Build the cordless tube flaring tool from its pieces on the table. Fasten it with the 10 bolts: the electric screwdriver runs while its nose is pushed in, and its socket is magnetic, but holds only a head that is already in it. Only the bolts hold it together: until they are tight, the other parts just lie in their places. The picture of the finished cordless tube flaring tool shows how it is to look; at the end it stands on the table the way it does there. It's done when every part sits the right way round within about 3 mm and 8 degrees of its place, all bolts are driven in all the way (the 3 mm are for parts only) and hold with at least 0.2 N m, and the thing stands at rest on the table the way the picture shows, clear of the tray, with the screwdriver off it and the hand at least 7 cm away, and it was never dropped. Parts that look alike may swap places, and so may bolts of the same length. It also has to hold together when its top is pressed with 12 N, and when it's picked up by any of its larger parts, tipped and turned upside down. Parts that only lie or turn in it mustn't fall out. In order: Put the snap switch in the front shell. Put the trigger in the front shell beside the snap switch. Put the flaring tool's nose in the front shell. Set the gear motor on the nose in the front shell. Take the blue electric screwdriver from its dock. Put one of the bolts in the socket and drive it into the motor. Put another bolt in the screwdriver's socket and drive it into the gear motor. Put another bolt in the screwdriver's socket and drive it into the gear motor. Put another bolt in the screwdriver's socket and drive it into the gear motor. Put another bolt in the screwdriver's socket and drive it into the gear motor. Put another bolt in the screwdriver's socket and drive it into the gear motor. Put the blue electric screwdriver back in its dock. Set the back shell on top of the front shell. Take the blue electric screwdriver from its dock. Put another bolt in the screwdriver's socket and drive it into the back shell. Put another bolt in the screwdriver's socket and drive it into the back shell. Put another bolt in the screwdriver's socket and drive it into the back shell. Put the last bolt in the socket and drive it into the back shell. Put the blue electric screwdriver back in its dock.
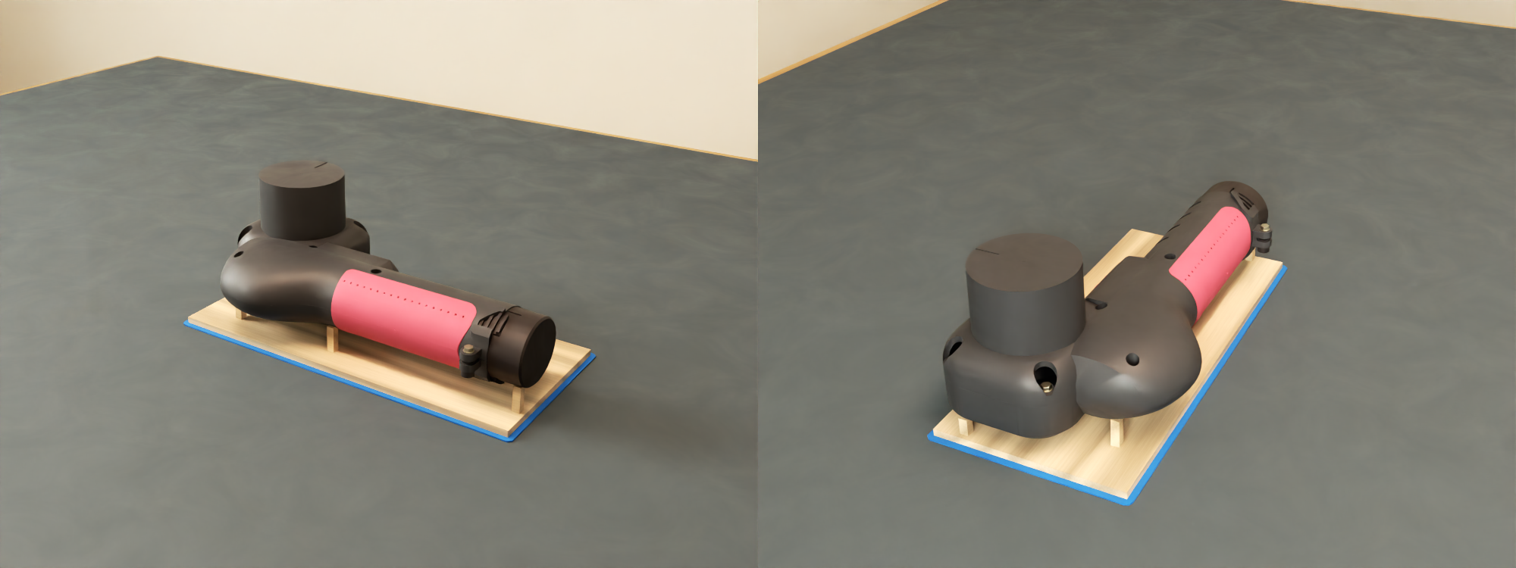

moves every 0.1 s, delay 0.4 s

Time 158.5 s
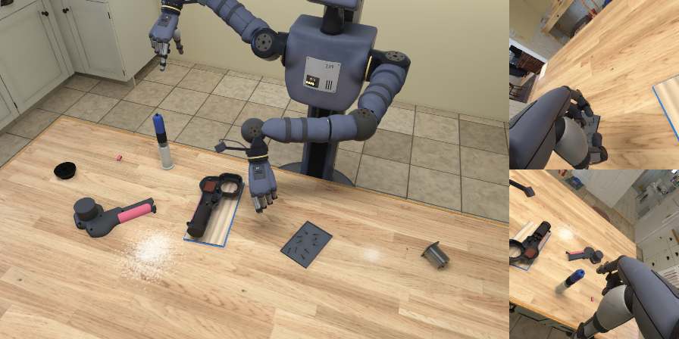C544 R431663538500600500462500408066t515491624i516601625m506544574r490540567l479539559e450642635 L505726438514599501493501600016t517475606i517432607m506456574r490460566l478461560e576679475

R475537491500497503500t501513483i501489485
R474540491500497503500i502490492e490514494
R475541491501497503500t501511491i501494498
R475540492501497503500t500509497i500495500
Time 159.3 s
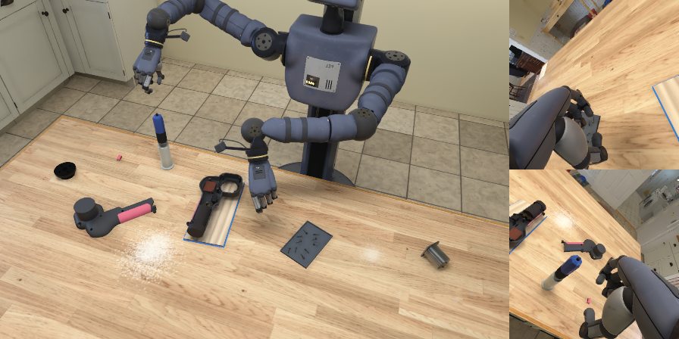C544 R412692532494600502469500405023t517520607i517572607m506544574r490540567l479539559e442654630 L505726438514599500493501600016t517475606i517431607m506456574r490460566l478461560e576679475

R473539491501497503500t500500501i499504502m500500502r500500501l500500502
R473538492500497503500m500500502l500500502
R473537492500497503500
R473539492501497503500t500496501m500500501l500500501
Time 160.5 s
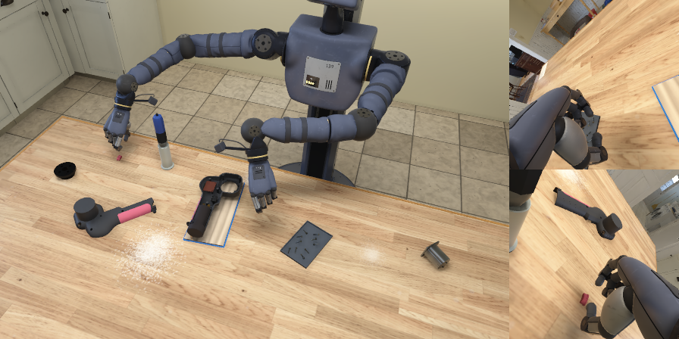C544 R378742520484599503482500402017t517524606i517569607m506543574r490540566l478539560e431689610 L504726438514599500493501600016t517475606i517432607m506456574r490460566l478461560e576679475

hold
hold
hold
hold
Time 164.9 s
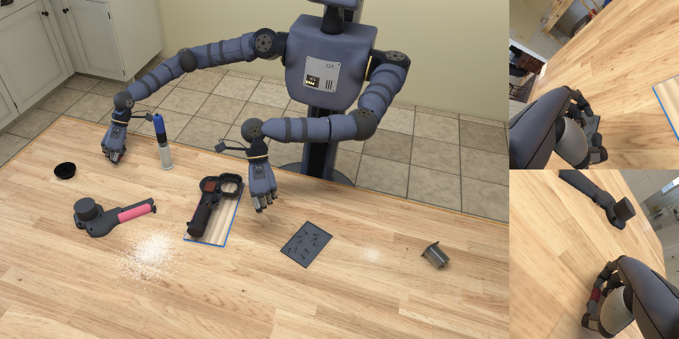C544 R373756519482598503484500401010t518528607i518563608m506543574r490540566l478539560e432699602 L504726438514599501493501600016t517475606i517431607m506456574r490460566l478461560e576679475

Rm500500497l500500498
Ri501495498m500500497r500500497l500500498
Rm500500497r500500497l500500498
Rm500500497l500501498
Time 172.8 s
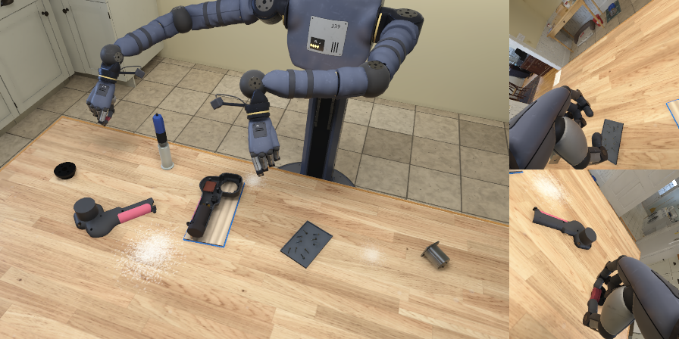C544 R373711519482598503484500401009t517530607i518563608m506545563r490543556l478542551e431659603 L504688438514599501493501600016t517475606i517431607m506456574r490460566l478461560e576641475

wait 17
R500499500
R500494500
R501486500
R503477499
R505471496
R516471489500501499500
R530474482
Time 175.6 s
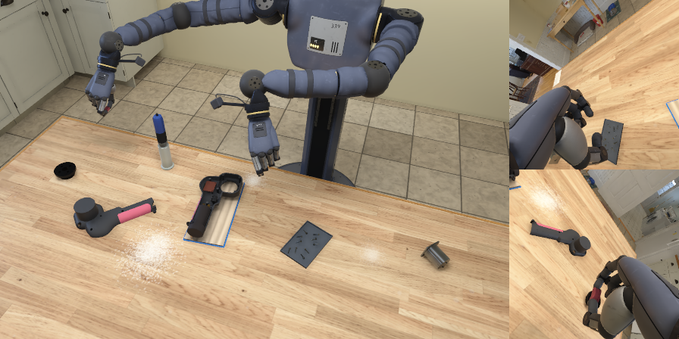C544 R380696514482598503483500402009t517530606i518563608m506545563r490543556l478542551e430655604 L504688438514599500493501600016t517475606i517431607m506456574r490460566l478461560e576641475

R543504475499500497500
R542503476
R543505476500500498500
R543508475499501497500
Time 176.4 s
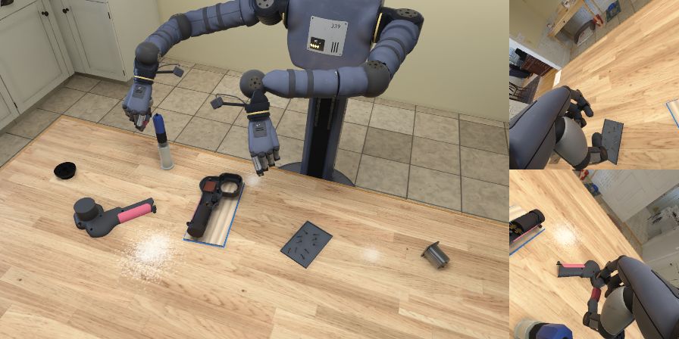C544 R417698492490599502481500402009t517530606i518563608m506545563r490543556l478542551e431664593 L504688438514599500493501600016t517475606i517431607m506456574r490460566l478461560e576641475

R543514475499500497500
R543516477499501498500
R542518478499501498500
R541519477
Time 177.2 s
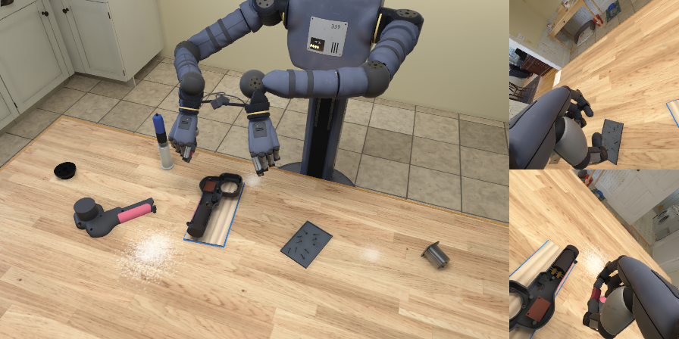C544 R453710472496600501480500402008t517530606i518563608m506545563r490543556l478542551e439677573 L504688438514599500493501600016t517475606i517431607m506456574r490460566l478461560e576642475

R518538489499501499500e515514493
R507541496
R500537500500500500500
R499530501
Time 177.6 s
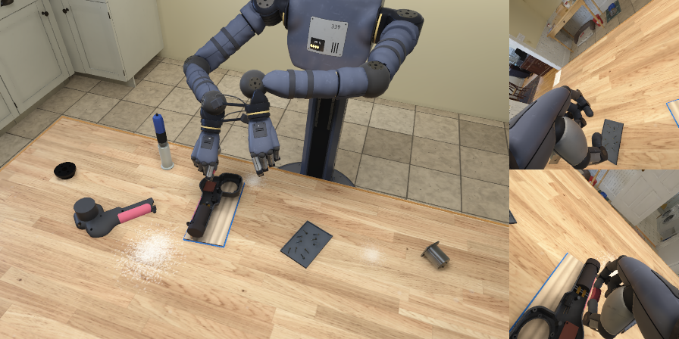C544 R471723461499600501480501402008t517530606i518563608m506545563r490543556l478542551e449687560 L505688438514599501493501600016t517475606i517431607m506456574r490460566l478461560e576642475

R498520501
R499514501
R500507500
hold
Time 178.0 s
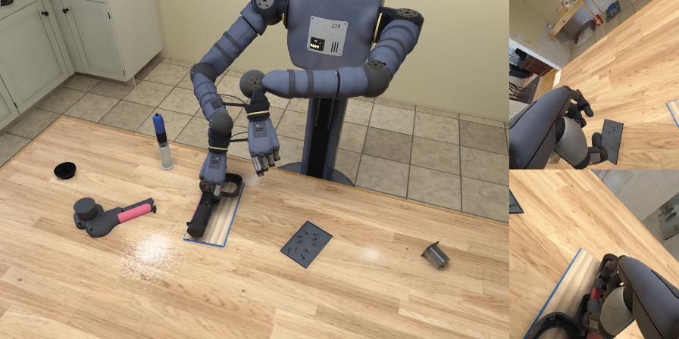C544 R472737460500600501479501402008t517530606i518562608m506545563r490543556l478542551e453691560 L504688438514599500493501600016t517475606i517431607m506456574r490460566l478461560e576641475

hold
R500500501
hold
Rt501502499
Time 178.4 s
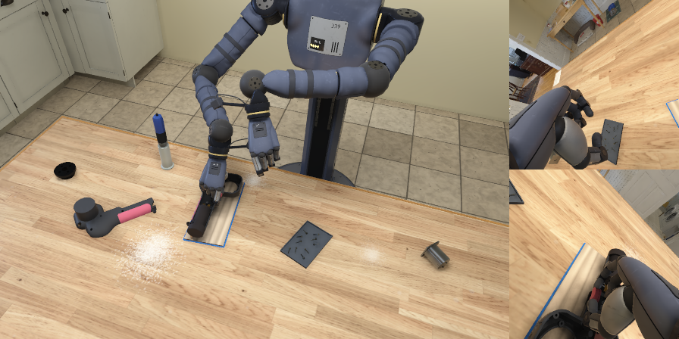C544 R472743460499600501479501402008t517530606i518562608m506545563r490543556l478542551e454693561 L504688438514599501493501600016t517475606i517431607m506456574r490460566l478461560e576641475

hold
hold
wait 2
Rt499503498
hold
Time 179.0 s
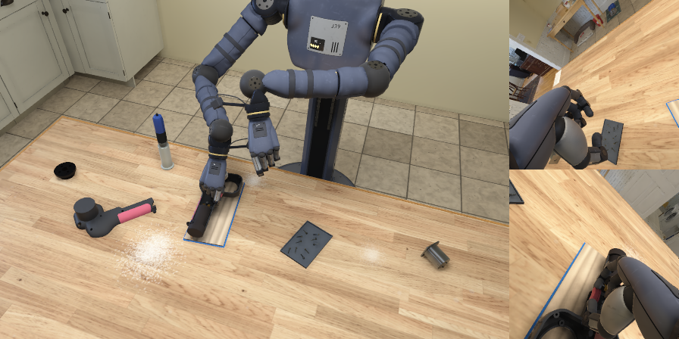C544 R472743460499600501479501402009t518530607i518562608m506545563r490543556l478542551e454693561 L504688438514599501493501600016t517475606i517431607m506456574r490460566l478461560e576641475

hold
hold
hold
hold
hold
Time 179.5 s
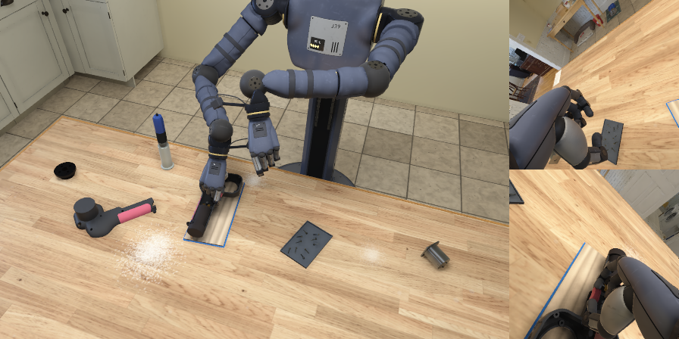C544 R472743460499600501479501402009t518530607i518562608m506545563r490543556l478542551e454693561 L504688438514599501493501600016t517475606i517431607m506456574r490460566l478461560e576641475

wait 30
Rt499503498
hold
R500500500500500498500
R498502500500500496500
R497503500500500494500
R497502499501500494500
R497501499501501495500
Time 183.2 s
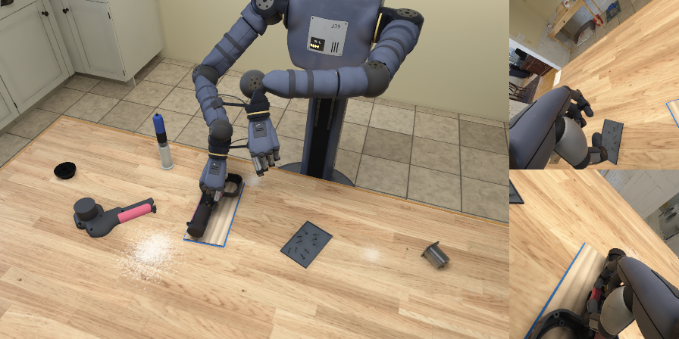C544 R472743460501600501479501402008t517530607i518562608m506545563r490543556l478542551e454693561 L504688438514599501493501600016t517475606i517431607m506456574r490460566l478461560e576641475

hold
hold
hold
hold
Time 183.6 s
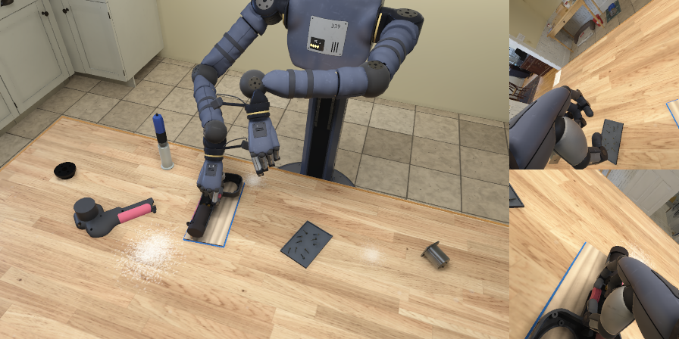C544 R471744460509600502479504402008t517530607i518562608m506545563r490543556l478542551e454693561 L504688438514599501493501600016t517475606i517431607m506456574r490460566l478461560e576641475

hold
hold
hold
hold
hold
hold
R500500500
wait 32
R501500500500501499500
R501500501501502499500
R501500501502503499500
hold
R501500499
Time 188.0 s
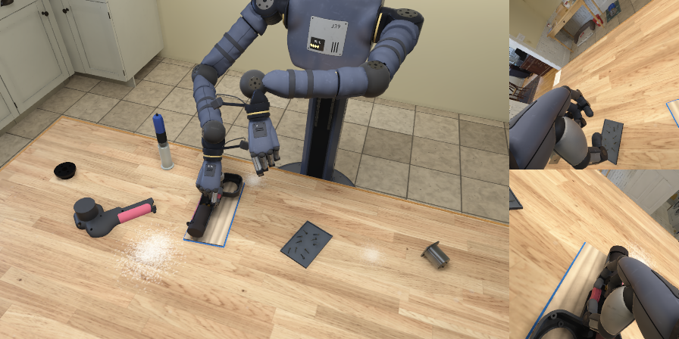C544 R471744460509600502479504402008t517530607i518562608m506545563r490543556l478542551e454693561 L504688438514599501493501600016t517475606i517431607m506456574r490460566l478461560e576641475

hold
hold
hold
hold
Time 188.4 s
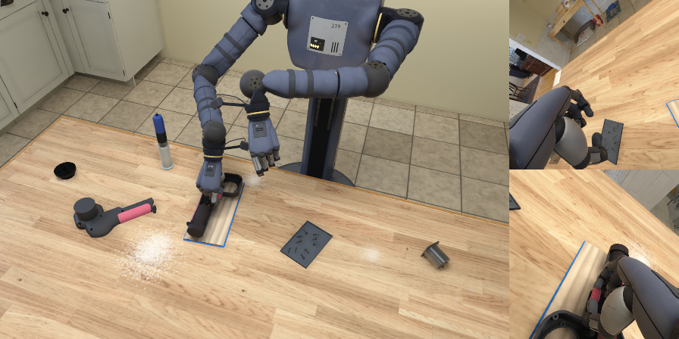C544 R471744460511599503476506403008t517530607i518562608m506545563r490543556l478542551e454693561 L504688438514599501493501600016t517475606i517431607m506456574r490460566l478461560e576641475

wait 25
Ri501495498
hold
hold
hold
hold
hold
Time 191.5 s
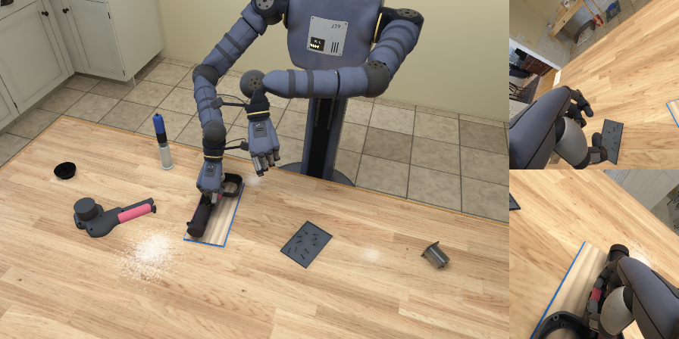C544 R471744460511599503476506403008t517530606i518562608m506545563r490543556l478542551e454693561 L504688438514599501493501600016t517475606i517431607m506456574r490460566l478461560e576641475

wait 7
R501500500500501500500
R501502500
R501503500501501499500
R501502500
R501501499
R500502500
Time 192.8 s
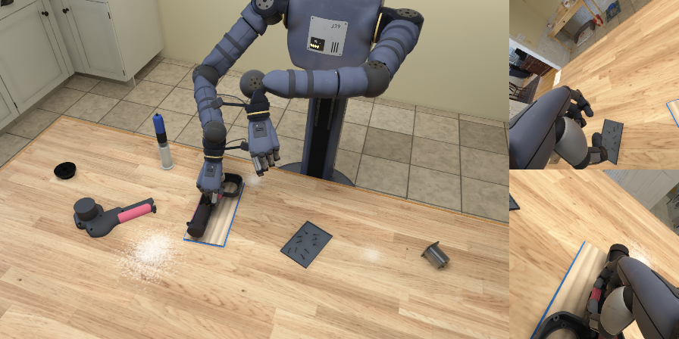C544 R472744460511599503475506403008t517530606i518563608m506545563r490543556l478542551e455693561 L504688438514599501493501600016t517475606i517431607m506456574r490460566l478461560e576641475

hold
R499501501
R498501500
hold
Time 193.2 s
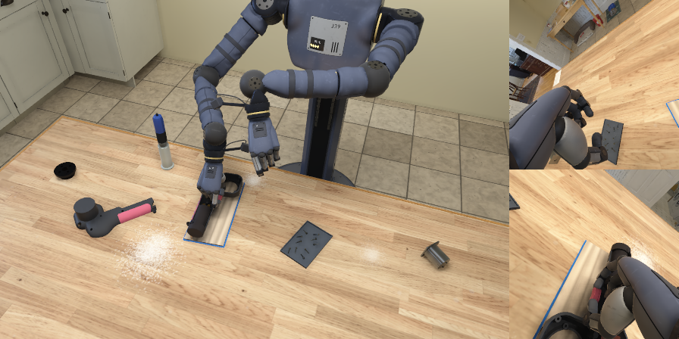C544 R472745460512599504474507404008t517530606i518563608m506545563r490543556l478542551e455694560 L504688438514599501493501600016t517475606i517431607m506456574r490460566l478461560e576641475

hold
R500500500
R500501501
hold
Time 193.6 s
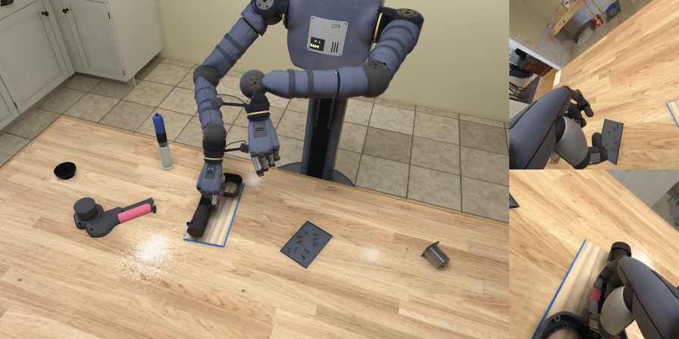C544 R471746460512599504474507404008t517530606i518563608m506545563r490543556l478542551e455694560 L504688438514599501493501600016t517475606i517432607m506456574r490460566l478461560e576641475

R500501501
R500502500
hold
hold
hold
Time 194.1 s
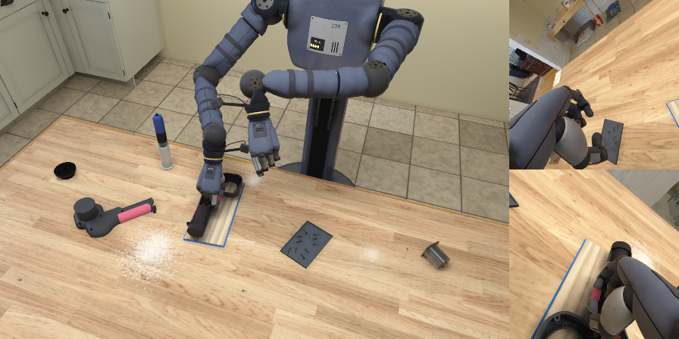C544 R471746460512599504474507404008t517530606i518563608m506545563r490543556l478542551e455694560 L504688438514599501493501600016t517475606i517431607m506456574r490460566l478461560e576641475

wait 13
Rt500503498
hold
hold
hold
hold
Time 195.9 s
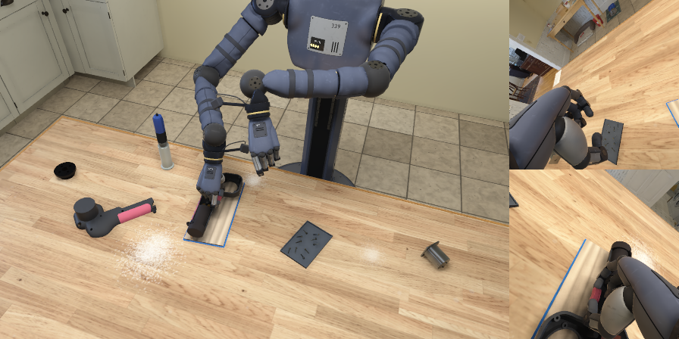C544 R471746460512599504474507404008t517530606i518562608m506545563r490543556l478542551e455694560 L505688439514599500493501600016t517475606i517431607m506456574r490460566l478461560e576641475

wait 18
R500500500
R500498500
R500495500
R500493500
R501494500
hold
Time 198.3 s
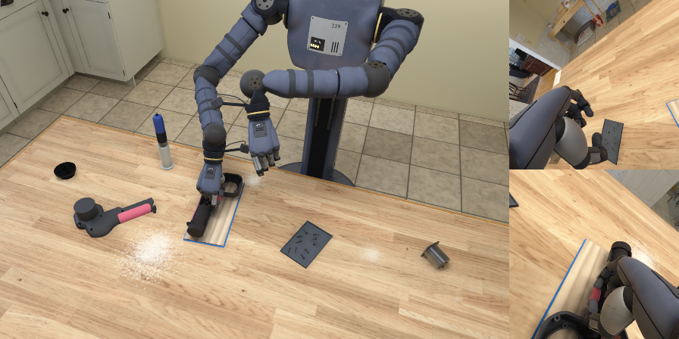C544 R471746460512599504474507404008t517530606i518563608m506545563r490543556l478542551e455694560 L504688438514599501493501600016t517475606i517431607m506456574r490460566l478461560e576641475

hold
hold
hold
hold
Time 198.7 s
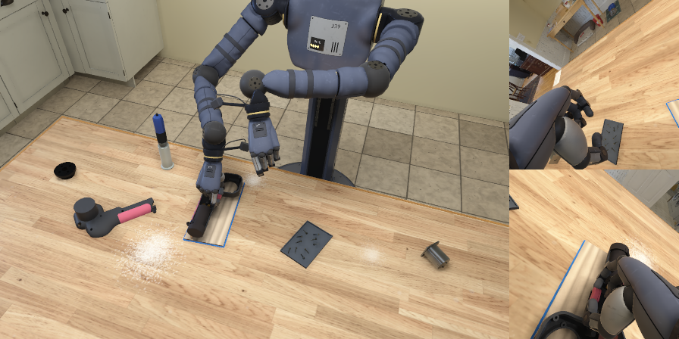C544 R471744460512599504474507404008t517530606i518563608m506545563r490543556l478542551e455693560 L504688438514599501493501600016t517475606i517431607m506456574r490460566l478461560e576641475

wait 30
Rt500502499
hold
hold
hold
R500500500499500501500i501494497
R501501500497500501500
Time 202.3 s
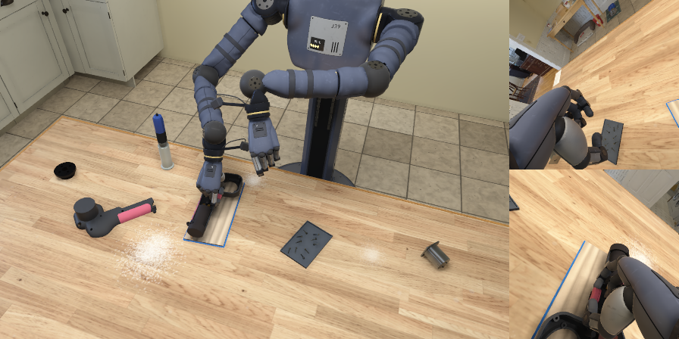C544 R472744460512599504474507404008t517530607i518562608m506545563r490543556l478542551e455693560 L504688438514599501493501600016t517475606i517431607m506456574r490460566l478461560e576641475

R502502501497499501500
R501502501498499501500
R500502500t500503498
R500502500
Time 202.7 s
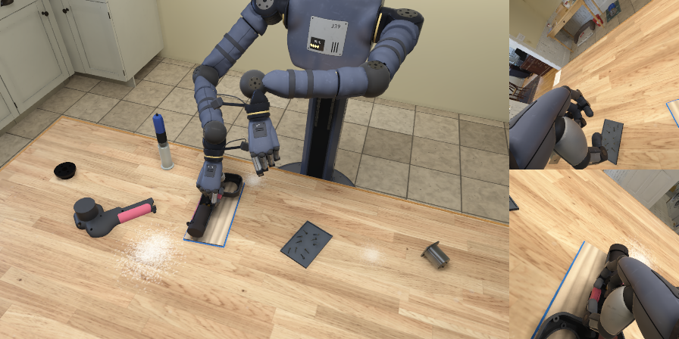C544 R472744460511599503474505404008t517530607i518562608m506545563r490543556l478542551e455693561 L504688438514599501493500600016t517475606i517431607m506456574r490460566l478461560e576641475

R500502500
R500502500
hold
R500501500
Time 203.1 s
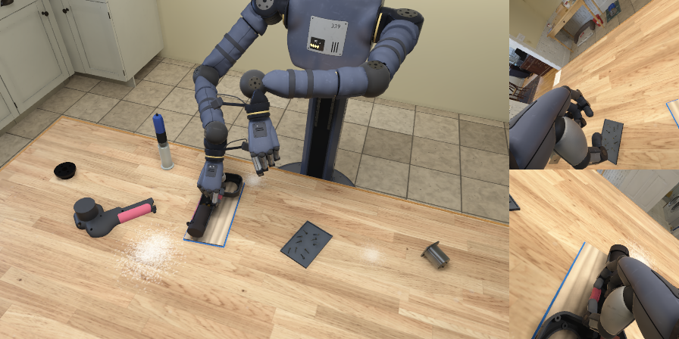C544 R472745460510600500475503403008t517530607i518562608m506545563r490543556l478542551e455694562 L504688438514599501493501600016t517475606i517431607m506456574r490460566l478461560e576641475

R499501500
R499501500
R499501500
R500501501
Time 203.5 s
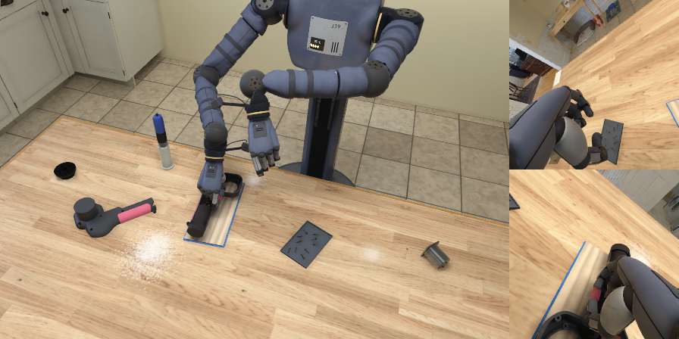C544 R472746460510600500475503403008t517530607i518562608m506545563r490543556l478542551e455695562 L504688438514599501493501600016t517475606i517431607m506456574r490460566l478461560e576641475

R500501501
R500501500
R501502500
hold
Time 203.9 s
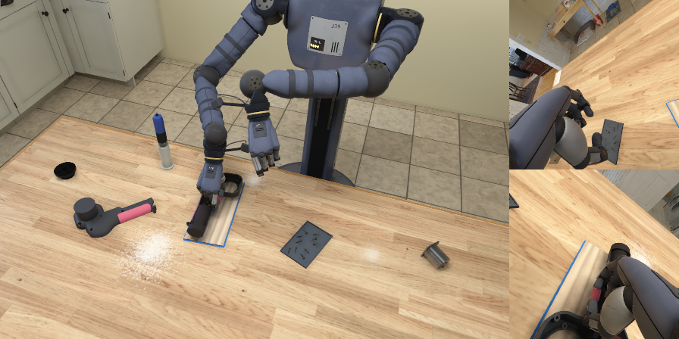C544 R471746460510599500475503403008t518530607i518562608m506545563r490543556l478542551e455695562 L504688438514599501493500600016t517475606i517431607m506456574r490460566l478461560e576641475

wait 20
Rt499503499
hold
hold
hold
hold
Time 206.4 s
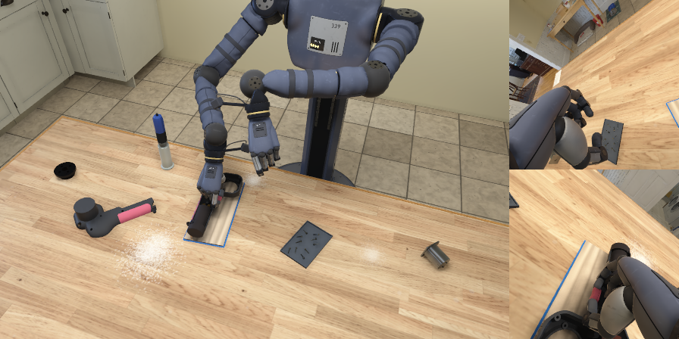C544 R471746460510600500475502403008t518530606i518562608m506545563r490543556l478542551e455695562 L504688439514599500493501600016t517475606i517431607m506456574r490460566l478461560e576641475

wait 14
Rt500503498
hold
hold
Rt500501499i501497499
Rt499500500i500499500
Rt500498500i500502500
Rt499497500i499503500
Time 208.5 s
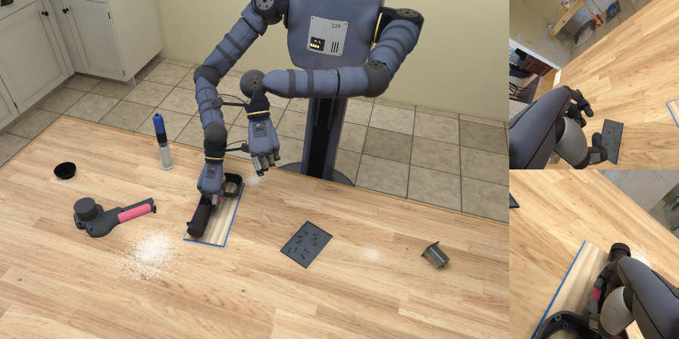C544 R471746460510600500475503403008t517530606i518562608m506545563r490543556l478542551e455695562 L504688439514599500493501600016t517475606i517431607m506456574r490460566l478461560e576641475

Rt500495501i500504500
hold
Rt500497501i500504501
Rt500497500
